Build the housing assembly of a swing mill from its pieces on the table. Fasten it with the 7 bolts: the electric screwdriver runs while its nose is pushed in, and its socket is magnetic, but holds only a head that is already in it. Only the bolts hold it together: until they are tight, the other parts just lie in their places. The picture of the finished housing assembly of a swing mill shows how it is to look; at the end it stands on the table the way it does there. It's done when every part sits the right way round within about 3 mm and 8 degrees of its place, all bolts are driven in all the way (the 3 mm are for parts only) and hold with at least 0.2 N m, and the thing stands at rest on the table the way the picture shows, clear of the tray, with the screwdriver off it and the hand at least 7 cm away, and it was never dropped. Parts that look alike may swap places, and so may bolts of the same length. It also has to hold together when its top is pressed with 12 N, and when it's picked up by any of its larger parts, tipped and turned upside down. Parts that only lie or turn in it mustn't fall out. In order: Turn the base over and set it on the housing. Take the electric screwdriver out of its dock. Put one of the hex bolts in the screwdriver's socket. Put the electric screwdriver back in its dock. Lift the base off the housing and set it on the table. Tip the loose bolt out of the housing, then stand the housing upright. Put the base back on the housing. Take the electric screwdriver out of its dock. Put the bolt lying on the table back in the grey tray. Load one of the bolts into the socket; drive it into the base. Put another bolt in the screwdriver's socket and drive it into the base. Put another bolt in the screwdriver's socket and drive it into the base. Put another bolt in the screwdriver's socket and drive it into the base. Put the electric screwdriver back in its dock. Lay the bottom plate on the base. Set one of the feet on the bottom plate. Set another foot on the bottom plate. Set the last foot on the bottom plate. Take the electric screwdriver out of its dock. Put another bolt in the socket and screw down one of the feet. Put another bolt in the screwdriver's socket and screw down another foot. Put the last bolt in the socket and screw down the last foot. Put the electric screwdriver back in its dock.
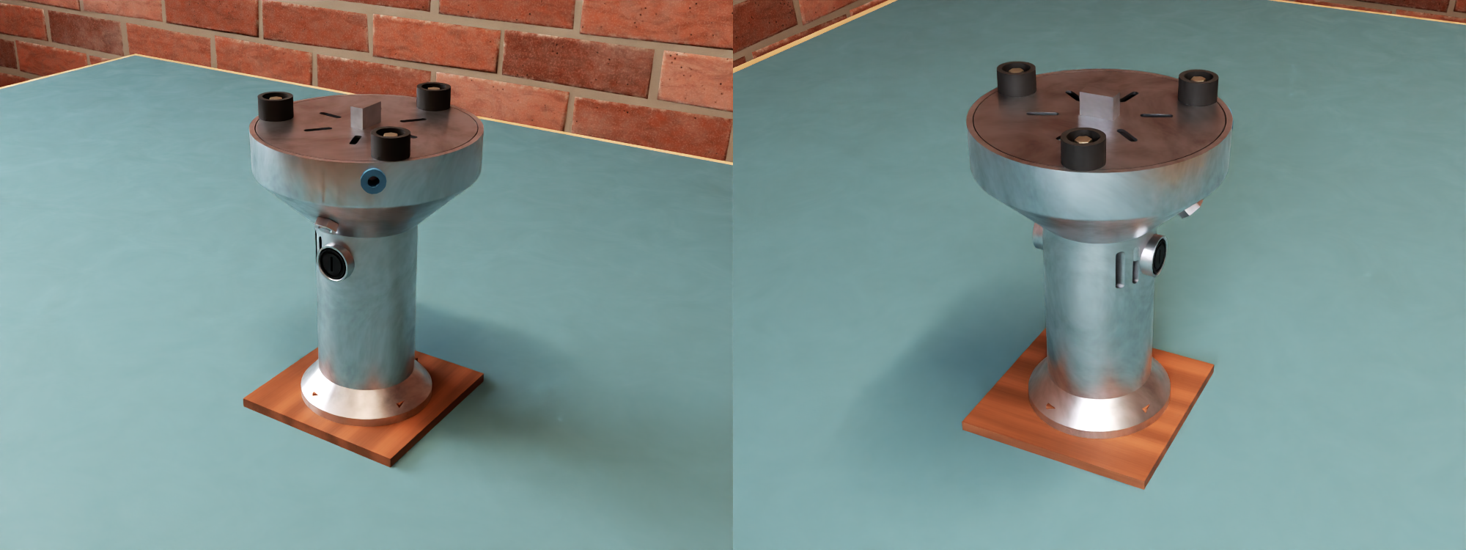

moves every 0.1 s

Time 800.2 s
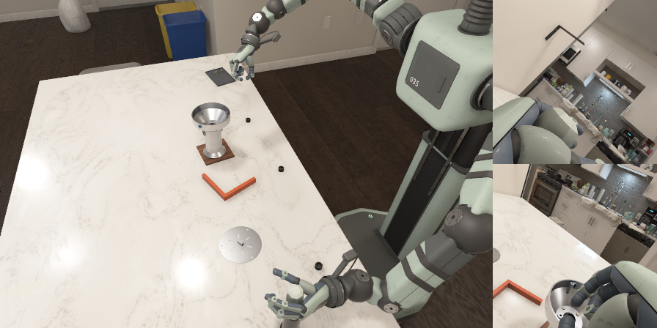C545 R497649495512589456419483443006t515526590i515553591m505537562r492534555e572580553 L513668327408480533531513594054t521494607i517425607m503431605r491442601e607639342

Lt492516496i501486496m500485500
Li501493498m500492499r500488498
hold
hold
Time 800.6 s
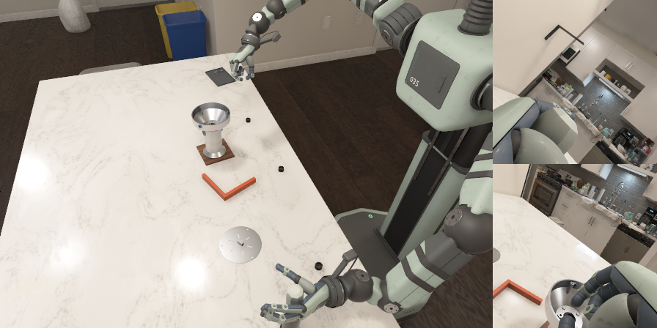C545 R497649495512589456419483443006t515526590i515553591m505537562r492534555e572580553 L513668327408480533531514594081t513510603i518411604m504412605r490411603e607639342

hold
Lm500499500
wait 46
Rt500499501i500501501
Rt500495506i498507508
Rt500482514i498520514
Rt499472513i497529511
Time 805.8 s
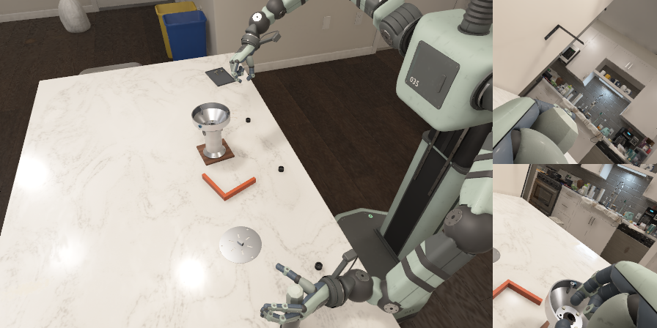C545 R497649495512589456419483443016t515521596i513561600m505537562r492534555e572580553 L513668327408480533531514594081t513510603i518411604m503410605r490410602e607639342

Rt500470507i500525505
Rt499480501i501517499
Rt499490499
Rt498495499
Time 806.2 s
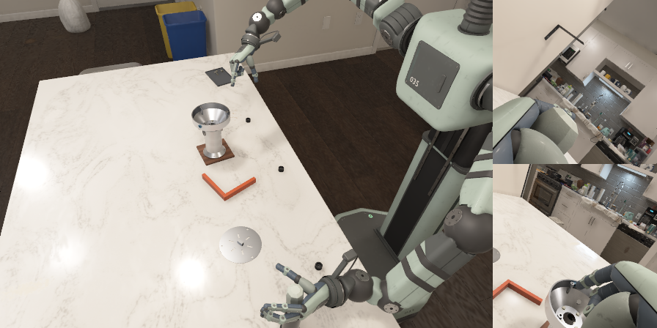C545 R497649495512589456419483443056t514493604i513587604m505537562r492534555e572580553 L513668327408480533531514594081t513510603i518411604m503410605r490410602e607639342

hold
hold
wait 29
R502501496t500508501i499492501 L505500499
R504504490501499501500t500511501i499488501 L511501496
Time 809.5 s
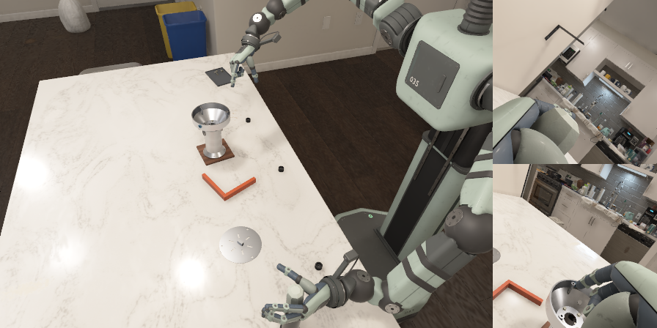C545 R497650494512589456419483443059t512491603i513587604m505537562r492534555e572580552 L514668327408480533531514594081t513510603i518411604m503410605r490410602e607639342

R507508481503499501500t500514501i499486501 L520503492t500499501i500501501m500501500r500501500
R508512471504498502500t500512500i500488500 L529504490
R510516463504498502500t500512500i500489500 L536503488m500502500r500502500
R512519458505498502500t500512500i500489500 L541499486
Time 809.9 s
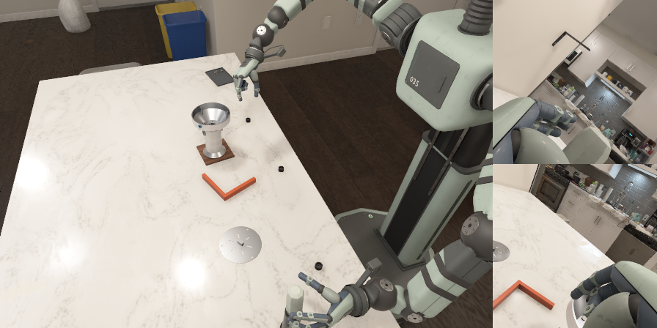C545 R500655482511591461421484440035t512507604i512570605m505537562r492534555e567579547 L525670323408480533531513594081t513509604i518414605m504411605r490411603e613638338

R512520457505497502500t500512500i500489500 L542493487497502499500e531491480
R512520458505497503500t500511500i500495500 L538485490493506496500e538482476
R512520459505498503500i500495500 L529481495488510493500e535474478
R511519459505498502500t500502500i500496500 L514483503484513491500e527472483
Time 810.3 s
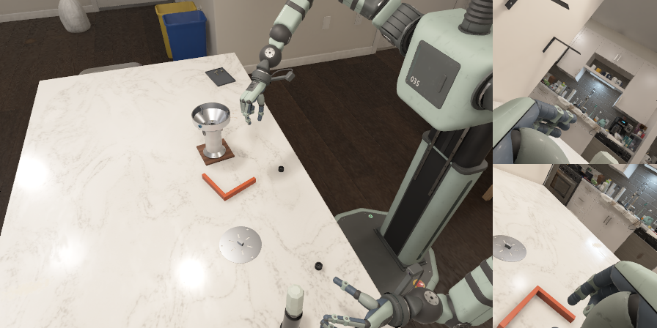C545 R506666461509595470425487436016t512520604i512561605m505537562r492534555e557578534 L542664319411493544542523588081t513509604i518414605m504412605r490412602e629629328

R510520458505497502500t500498500i500499500 L503486508481515489500
R511522456505497502500t501508498i502491498m500500499r500500499 L499487510481516488500
R511521455505497503500t502519494i503481494m500500497r500500497 L499487510481515487500
R511520455505497503500t503528490i504474490 L500488511480515487500
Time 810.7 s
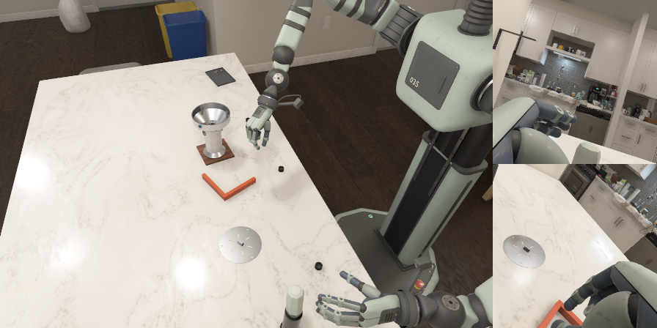C545 R510676441507597478428490431000t514530602i514547602m505537560r492534554e548580516 L541660324424524561565536567081t513509604i518414605m504412605r490412602e637616323

R511518458505498503500t502520493i503482493m500500497 L500487512481516488500
R509517462505498503500t499487504i498514505m500500502r500500503 L500487513481515488500
R509518462505497502500m500500503r500500503 L499487513481515488500
R509520462505497502500t499486504e496517457 L498486513481515488500
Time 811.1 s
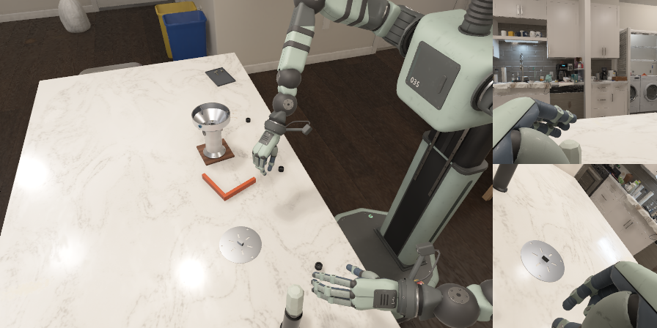C545 R514683425504599486431493428004t513528603i515552605m505536561r492534555e544584495 L542656329444551565583538542081t513509604i518414605m504412605r490412602e643603322

R509521461505498502500m500500502 L498486513481515488500e499473502
R508520461505498503500i499502500 L498487514481514488500
R509518463504497503500 L499488512483513489500
R510516467504498502500 L500488511485512491500
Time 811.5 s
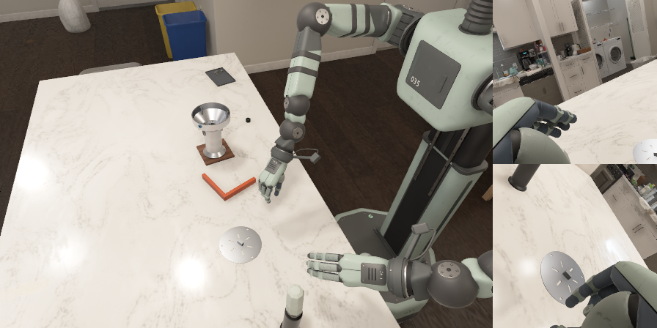C545 R518693406501600494435496424014t513521605i513558605m505537563r492534555e545592476 L542652334471578555595528510081t513509604i518414605m504412605r490412602e641590324

R508513472503499502500 L500491510487510492500
R506510476503498502500 L500492509489508493500
R504507483 L501493507492506495500
R505505488501499501500 L501495506494505496500
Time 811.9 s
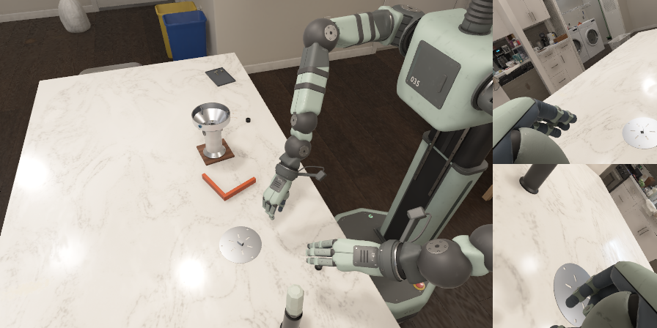C545 R520698396500600498436498423014t513521605i513558605m505537563r492534555e549598465 L542650337485588546598519495081t513509604i518414605m504412605r490412602e636580327

R505503493 L500497505496503497500
R502501498
hold
hold
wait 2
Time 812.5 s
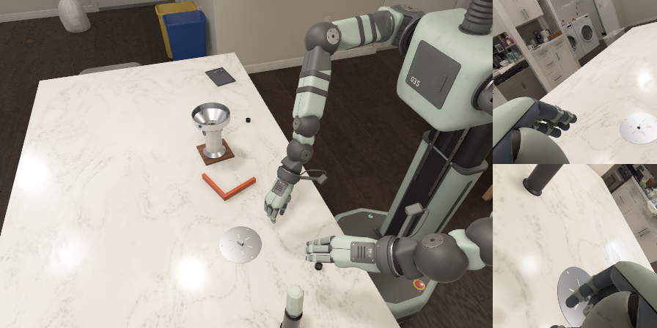C545 R521699395499600498436498423014t513521605i513558605m505537563r492534555e550600463 L542649337487589544598517493081t513509604i518414605m504412605r490412602e634578328

B502500500
B510501500
B521503500
B532504500
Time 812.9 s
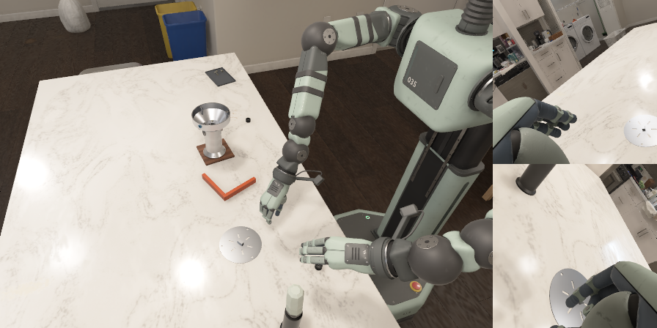C545 R516698393499600498436498423014t513521605i513558605m505537563r492534555e546600461 L537649335487589544598518493081t513509604i518414605m504412605r490412602e629578326

B539505500
B541505500
B539505500
B534504500
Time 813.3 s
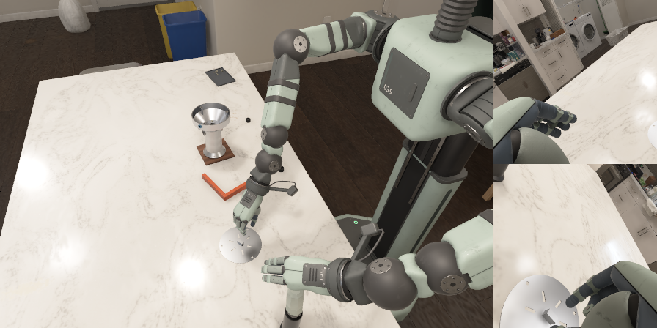C545 R498699384499600498436498423014t513521605i513558605m505537563r492534555e529600454 L519650327488589544598517493081t513509604i518414605m504412605r490412602e613578319

B524503500
B511501500
hold
hold
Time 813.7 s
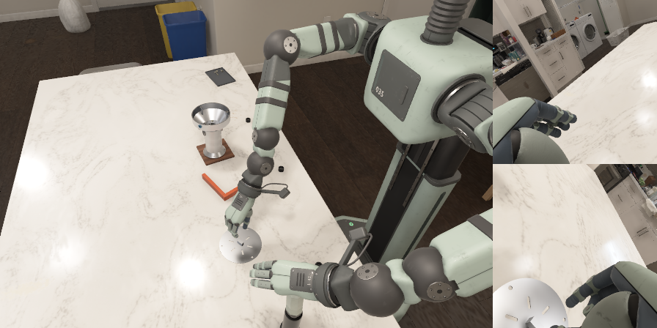C545 R495699383499600498436498423014t513521605i513558605m505537563r492534555e523599451 L516649325487589544598517493081t513509604i518414605m504412605r490412602e608578316

hold
hold
hold
hold
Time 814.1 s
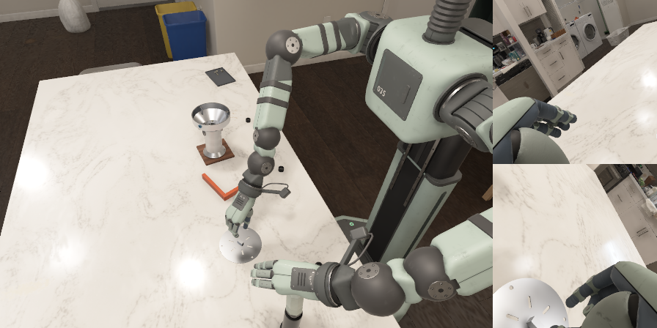C545 R495699383499600498436498423014t513521605i513558605m505537563r492534555e524600451 L515650325487589544598517493081t513509604i518414605m504412605r490412602e608578316

hold
hold
hold
hold
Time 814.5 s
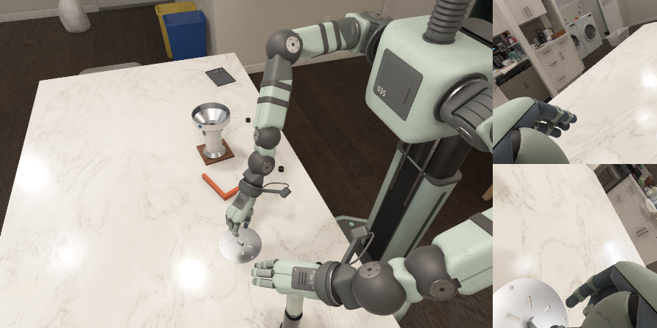C545 R495699383499600498436498423014t513521605i513558605m505537563r492534555e523600451 L516649326487589544598517493081t513509604i518414605m504412605r490412602e608578316

hold
hold
hold
R501501501
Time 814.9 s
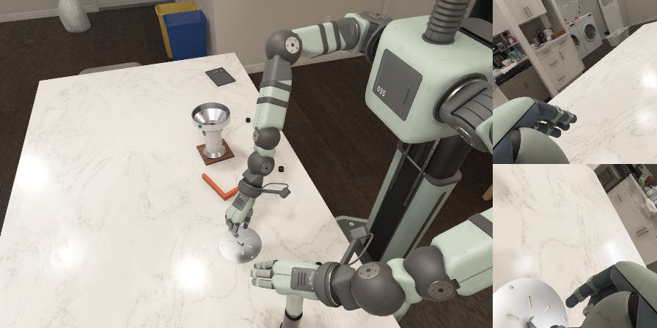C545 R495699383499600498436498423014t513521605i513558605m505537563r492534555e523600451 L516649325487589544598517493081t513509604i518414605m504412605r490412602e608578316

R501506501
R501512501
R500514501
R500514501
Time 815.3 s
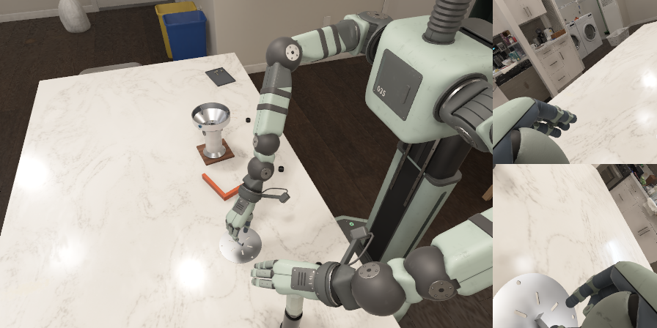C545 R495704383499600498436498423014t513521605i513558605m505537563r492534555e524604450 L516649325487589544598517493081t513509604i518414605m504412605r490412602e608578316

R500510500
R501506500
hold
hold
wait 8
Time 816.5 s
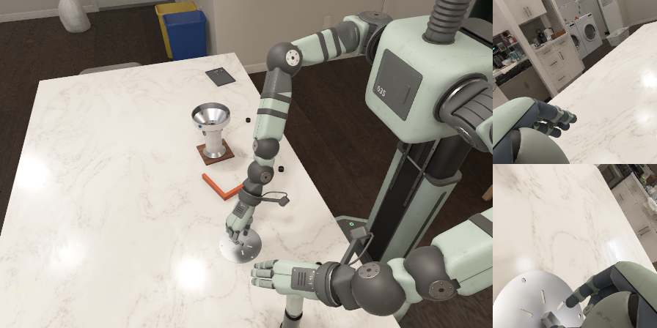C545 R495707383499600498436498423014t513521605i513558605m505537563r492534555e524607449 L516649325487589544598517493081t513509604i518414605m504412605r490412602e608578316

hold
R501501501t500503500i500497500
R501503501t500506499i500496499m500500499r500500499
R500505502t500508499i500494499m500500497r500500497
R500505502
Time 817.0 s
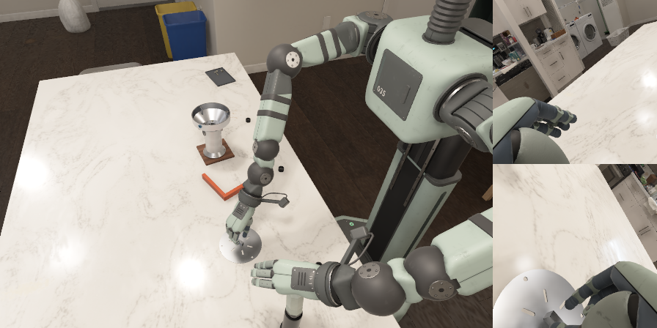C545 R495708383499600498436498423007t513526604i513554605m505537562r492534554e524608449 L516649325487589544598517493081t513509604i518414605m504412605r490412602e608578316

R500505502t500504499i500496499m500500497
R501505501t500503499m500500497r500500498
R501505501i500497499r500500498
R501505501500501500500i500498500m500500498
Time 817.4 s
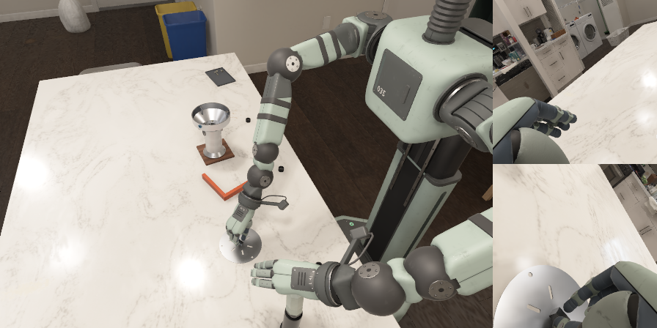C545 R495711383499600498436498423001t513530603i513550604m506537558r492534552e525610449 L516649325487589544598517493081t513509604i518414605m504412605r490412602e608578316

R501505501t500501500i500499500m500500498r500501498
hold
Rt500501500i500499500
Rt500502500
Ri500498500
Rt500501500i500499500
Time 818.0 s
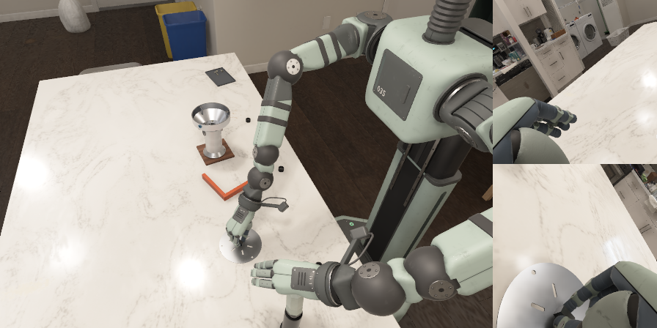C545 R495713383499600499436498423000t513531603i513550604m506537556r492535550e525612448 L516649325487589544598517493081t513509604i518414605m504412605r490412602e608578316

Rt500499500m500500501r500500501
Ri500500501m500500502
Ri500501500r500499502
R500500501i500501500m500500502r500499502
Rt500497501m500500502r500499502
R501500501m500500502r500500502
Rt500496501i500502501m499500504r500500504
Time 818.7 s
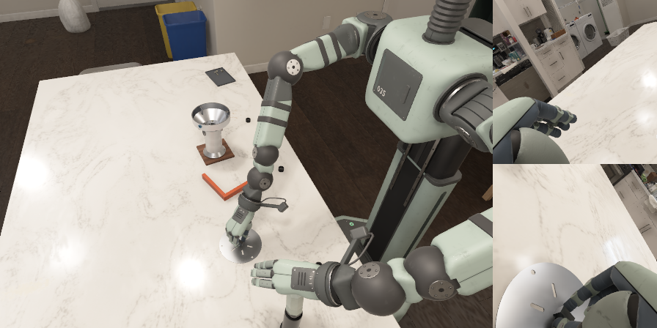C545 R494713383499600498436498423002t513529604i513551605m506536559r492534553e525612448 L516649325487589544598517493081t513509604i518414605m504412605r490412602e608578316

R501499501m500500503r500500503
Rt500496501m500500502
Ri499501500m500500501
hold
hold
Rt500498500
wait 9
Rt500499501
Rt500500501
hold
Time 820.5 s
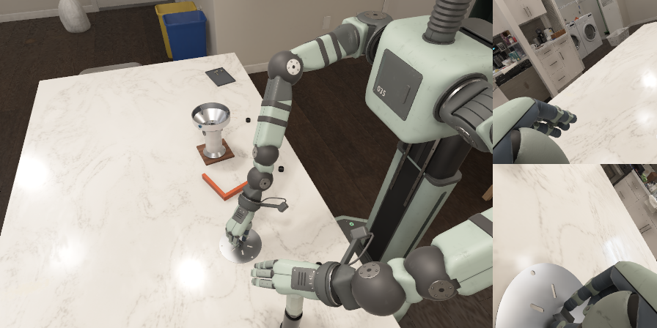C545 R495712382499600499436498423007t513526605i513553605m505536562r492534555e525612448 L516649325487589544598517493081t513509604i518414605m504412605r490412602e608578316

Re504499494
hold
Rt500499500
hold
Rt500505499i500497500
